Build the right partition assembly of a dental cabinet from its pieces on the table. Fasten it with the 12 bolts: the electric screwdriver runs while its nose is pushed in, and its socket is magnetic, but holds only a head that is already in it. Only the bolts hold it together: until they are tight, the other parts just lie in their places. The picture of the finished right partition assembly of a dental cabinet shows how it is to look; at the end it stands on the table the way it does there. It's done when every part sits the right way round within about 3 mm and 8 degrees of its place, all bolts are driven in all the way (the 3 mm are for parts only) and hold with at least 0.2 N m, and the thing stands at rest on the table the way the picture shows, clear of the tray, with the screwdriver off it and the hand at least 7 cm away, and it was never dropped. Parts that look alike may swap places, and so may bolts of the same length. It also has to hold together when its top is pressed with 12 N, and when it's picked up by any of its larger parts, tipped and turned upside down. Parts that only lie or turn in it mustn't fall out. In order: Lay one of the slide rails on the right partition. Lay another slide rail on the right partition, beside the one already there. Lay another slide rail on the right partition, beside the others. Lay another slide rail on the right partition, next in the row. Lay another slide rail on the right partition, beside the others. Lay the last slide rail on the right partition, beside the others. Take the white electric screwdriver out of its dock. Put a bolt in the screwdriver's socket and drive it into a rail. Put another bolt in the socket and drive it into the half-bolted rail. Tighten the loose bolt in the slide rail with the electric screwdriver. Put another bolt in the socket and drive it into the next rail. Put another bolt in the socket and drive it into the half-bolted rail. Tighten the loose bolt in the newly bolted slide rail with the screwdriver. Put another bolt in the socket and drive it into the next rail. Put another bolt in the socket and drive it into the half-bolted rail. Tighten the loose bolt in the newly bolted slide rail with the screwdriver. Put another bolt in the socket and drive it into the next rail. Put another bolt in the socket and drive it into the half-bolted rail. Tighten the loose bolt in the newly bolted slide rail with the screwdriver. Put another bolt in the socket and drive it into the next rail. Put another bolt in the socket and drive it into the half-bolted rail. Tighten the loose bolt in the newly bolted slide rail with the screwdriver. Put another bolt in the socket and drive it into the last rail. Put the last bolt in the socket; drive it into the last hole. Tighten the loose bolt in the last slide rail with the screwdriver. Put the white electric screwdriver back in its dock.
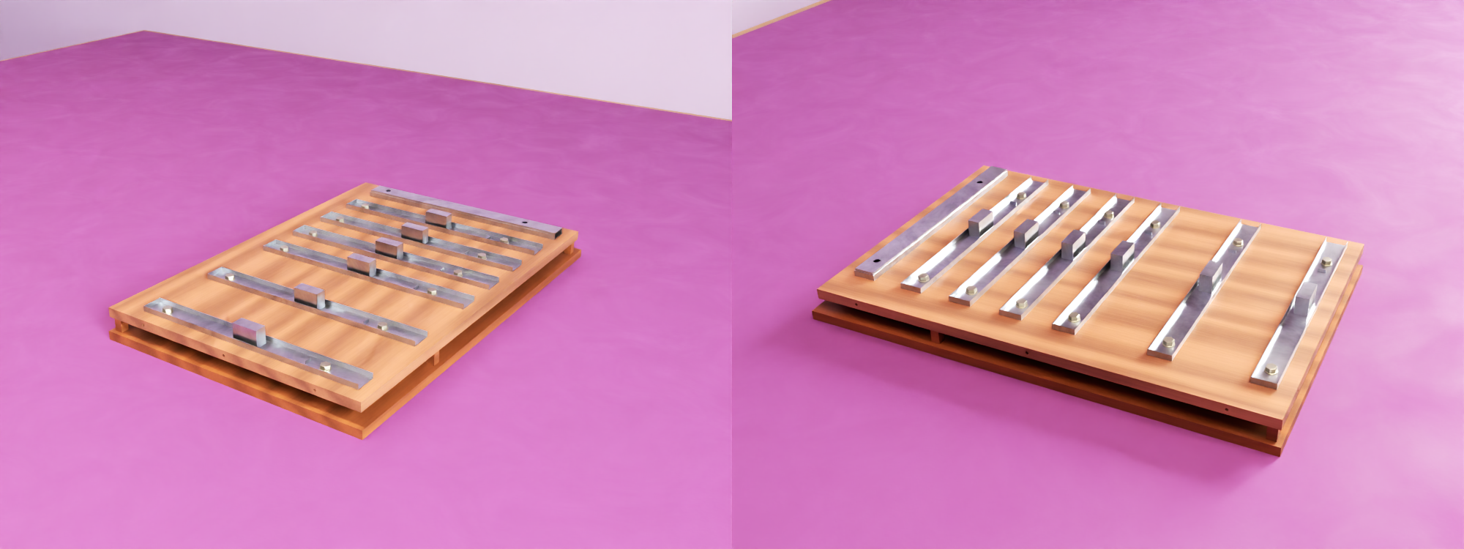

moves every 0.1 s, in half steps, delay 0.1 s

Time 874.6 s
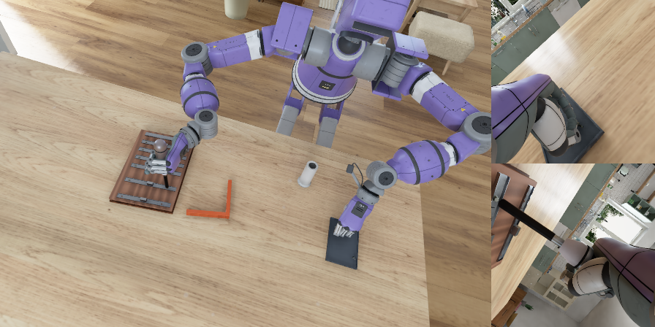C554 R455687376402505482518505402000t535564602i520538568m505537567r491533562e485677482 L607724352497600495553505585000t517461606i519447607m506457568r490459561e688649397

Ri501508489 L520488485i499494501r500501505
L511494493
hold
hold
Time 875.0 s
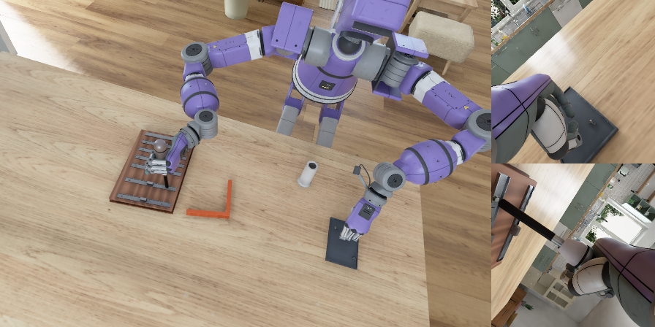C554 R455687376402505482518505402000t535564602i520538568m506537567r491533562e485677482 L610722351497600495553505585001t517465606i518441608m506457574r490460566e690648398

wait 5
Rm501507491
Ri502508489
hold
hold
hold
Ri501508489m500507492
hold
hold
hold
Rm499507492
hold
L500500500501504496500
L497500501504512487500
L492502504509522478500
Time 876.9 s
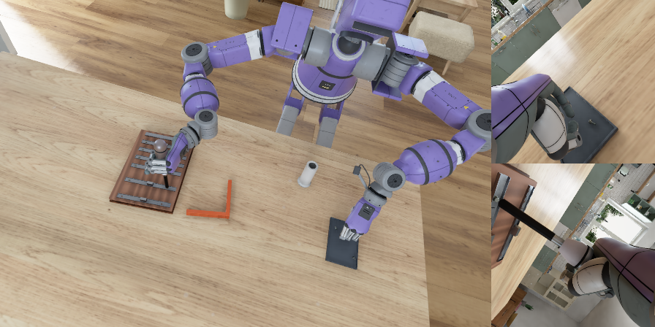C554 R455687376402505482518505402000t535564602i520538568m505537567r491533562e485677482 L610722351500600496555503584001t517465606i518441608m506457574r490460566e688646397

L490506505512536477500
L490506505514544482500e462474487
Rm500507492e500500500 L489504507517546487500
Ri500508489 L491504508516548495500
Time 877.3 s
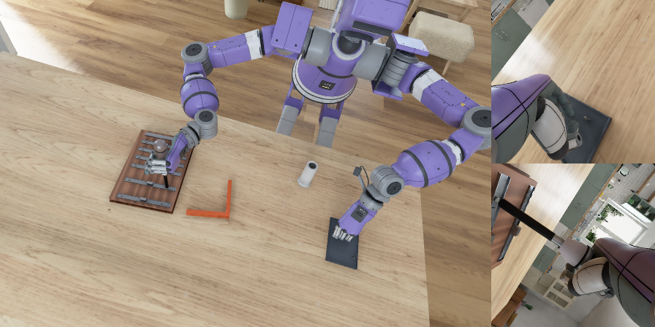C554 R455686376402505482518505402000t535564602i520538568m505537567r491533562e485676482 L608723352514599503574487566001t517465606i518441608m506457574r490460566e681641395

L492508510516552508500
L494500506513554519500
L497506508508556526500
Ri501508489 L497506508503554530500
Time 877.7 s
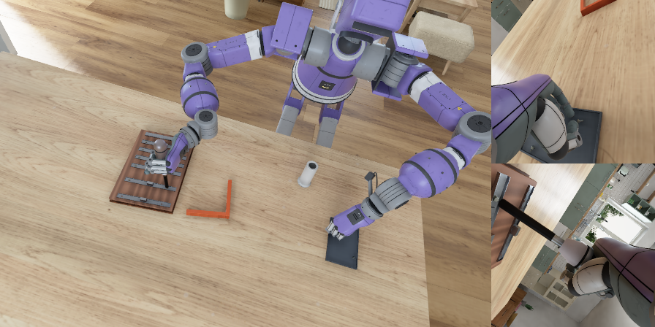C554 R455687376402505482518505402000t535564602i520538568m505537567r491533562e485677482 L606724354510599509594488531001t517465606i518441608m506457574r490460566e683652395

L497508508497550528500e513550506
Rr499508492 L500508506491540527500
L501508504486522523500
L503508503488508517500
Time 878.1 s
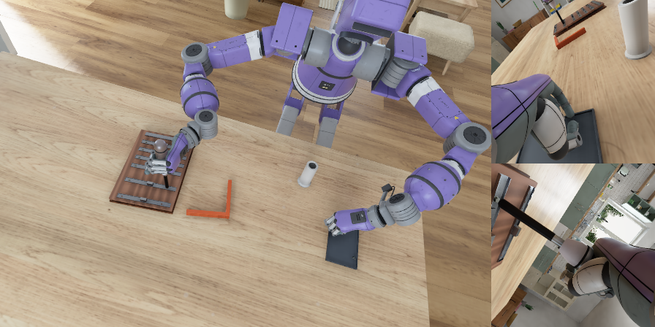C554 R455687376402505482518505402000t535564602i520538568m505537567r490533562e485678482 L605726355490599503599510498001t517465606i518441608m506457574r490460566e687661397

L501504503495502509500
hold
hold
hold
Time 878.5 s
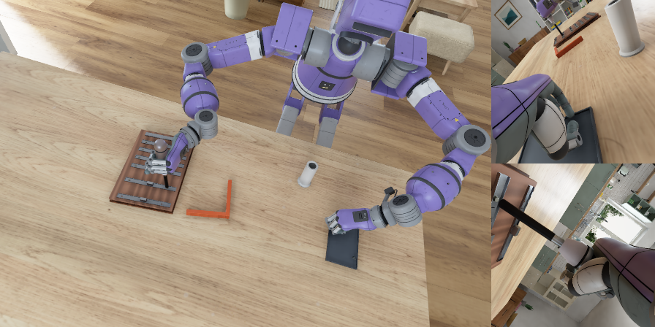C554 R455687376402505482518505402000t535564602i520538568m505537567r490533562e485678482 L605727355486599501599514497001t517465606i518441608m506457574r490460566e688663398

Rr499508493
Ri502508489m501507492 L502502501
L502504501
L500506500
Rm500507492 L500506500
L500506500
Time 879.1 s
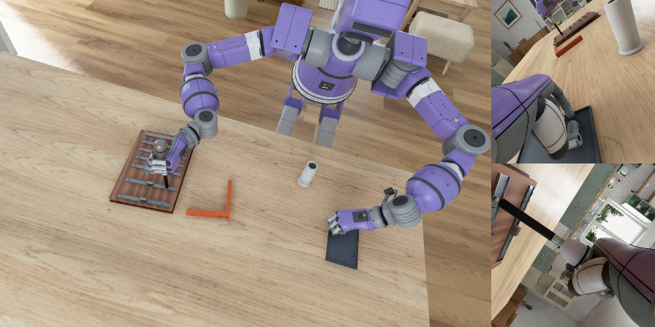C554 R455687376402505482518505402000t535564602i520538568m506537567r490533562e485678482 L605728355486599501599514497001t517465606i518441608m506457574r490460566e688663398

Ri501508489 L500504500
L499504502
L499506502
L500500500
L502500501
Rr500509493
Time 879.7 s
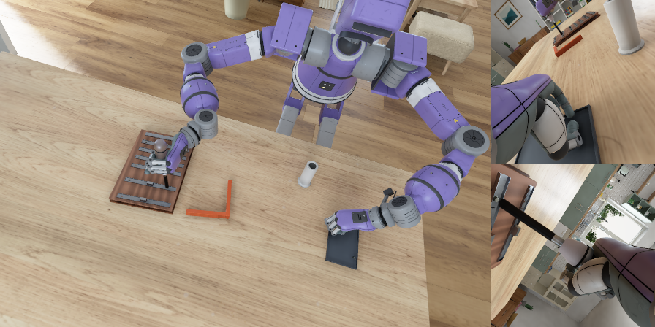C554 R455687376402505482518505402000t535564602i520538568m505537567r491533562e485678482 L605728355486599501599514497001t517465606i518441608m506457574r490460566e688663398

hold
Rm499507492
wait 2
Ri500508489
hold
L500502500t500495500i500504500
Rm500507492 Lt500494500i500505500
hold
Ri501508489r499508493 Lt500497500i501505500
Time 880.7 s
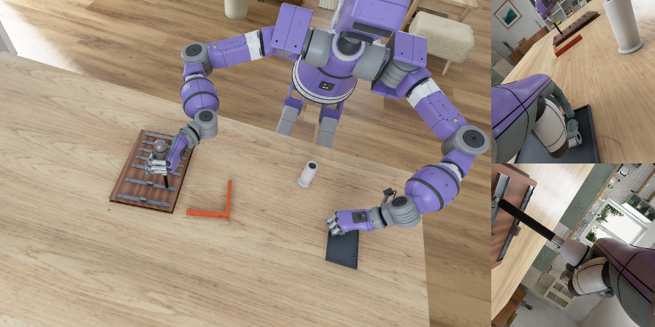C554 R455687376402505482518505402000t535564602i520538568m505537567r491534562e485678482 L605728355486599501599514497000t517460606i519445608m506457574r490460566e688664398

Lt500497500
L500494500t500501499i500502499
L500488500t501498497i501503497m500500498r500499498
L500484500t501497497i501504497m500500497r500500497
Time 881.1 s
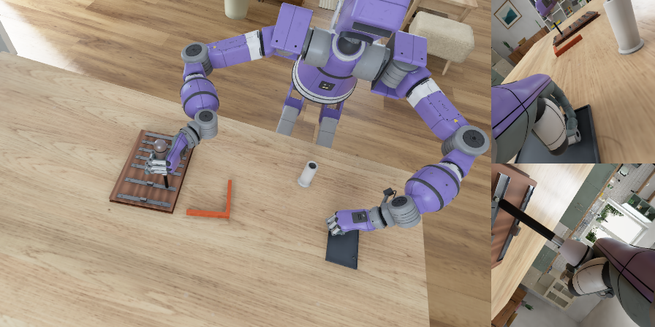C554 R455687376402505482518505402000t535564602i520538568m505537567r491533562e485678482 L605727355486599501599514497000t517460606i519447608m506457574r490460565e688663398

L499486502t501495498m500500497
Lm500500497r500500497
Lt500496498m500500497r500500497
Lm500500497
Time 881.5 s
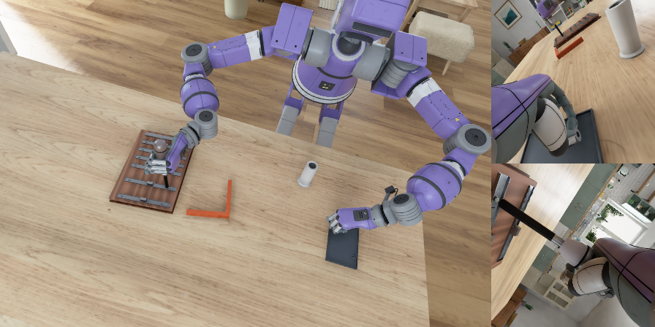C554 R455687376402505482518505402000t535564602i520538568m505537567r491533562e485678482 L605725356486599501599514497000t518459606i520447608m506457570r490460562e689662398

Ri502508489m501507492 Lm500500497r500499497
Lm500500497
Lm500500497r500499497
Lm500500497r500499497
Rm500507492
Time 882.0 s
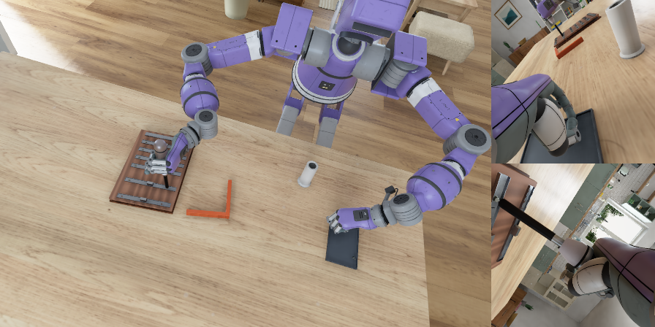C554 R455687376402505482518505402000t535564602i520538568m506537567r491533562e485678482 L605725356486599501599514497000t518459606i520447608m507457565r490458557e689662398

Ri501508489 Lm500499498r500499499
Lr500499499
hold
Lm500499499
Rm499507492
hold
Lt501496498
hold
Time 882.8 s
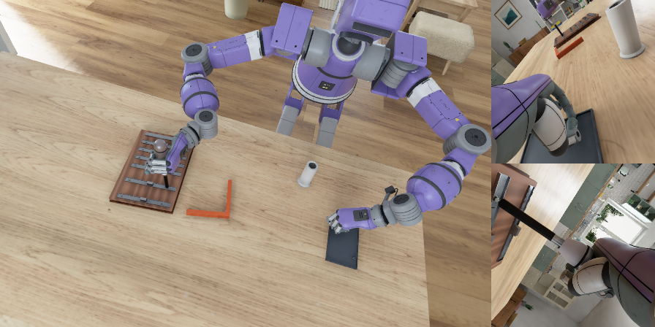C554 R455687376402505482518505402000t535564602i520538568m505537567r491533562e485678482 L605725356486599501599514497000t518459606i520447608m506455562r490457555e689662398

hold
hold
Ri500508489
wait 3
Rm500507492
Ri501508489
hold
hold
R503498497501498496500 L500496500
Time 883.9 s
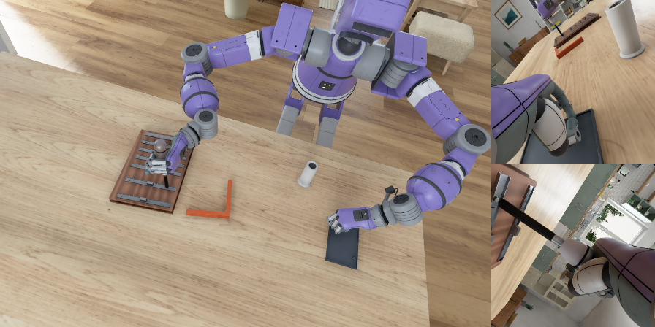C554 R455687376402505482518505402000t535564602i520538568m505537567r491533562e485678482 L605725356486599501599514497000t518459606i520447608m506455562r490457555e689662398

R508494494500496494500 L499492502
R521490486502492488500m501507492 L494482504496504501500
R533488477503486478500 L483470507494508500500
R547490465506478470500 L467460512492512499500
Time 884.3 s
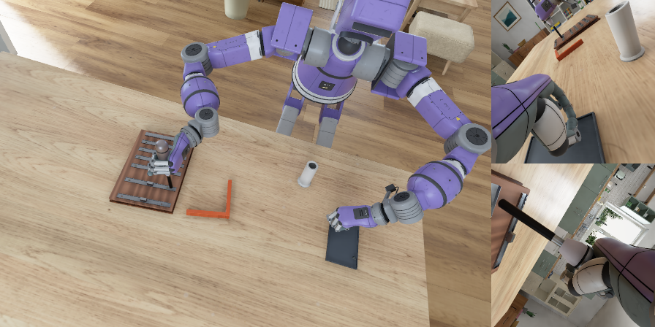C554 R459686373404514476525504403000t535564602i520538568m506537567r491533562e485677481 L603722356486599499599514494000t518459606i520447608m506455562r490457555e689661398

R557496456507474465500 L448456519486518498500
R562508451511472461500i502508489 L433466524482524498500e462476481
R568518449513472462500 L420476526477530501500
R569526449512472464500 L411488527474534502500
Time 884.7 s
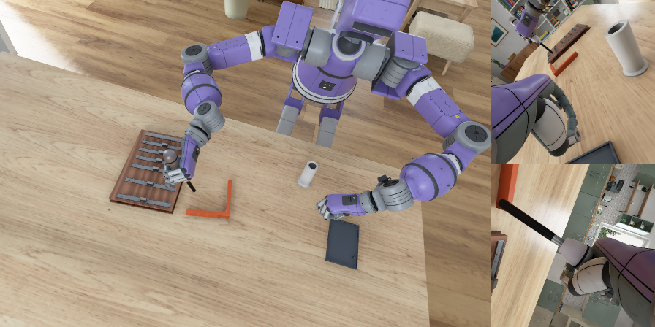C554 R475689361419542459546502411000t535564602i520538568m506537567r491533562e486675475 L587714361485598487595510472000t518459606i520447608m506455562r490457555e681656394

R573532446514472465500m500507492 L404498529473534504500e434500476
R572530448515474467500 L408510529475534506500
R574530449516476470500i501508489m499507493e518498445 L418520526477532507500
R575526451516476471500 L431526517481526506500
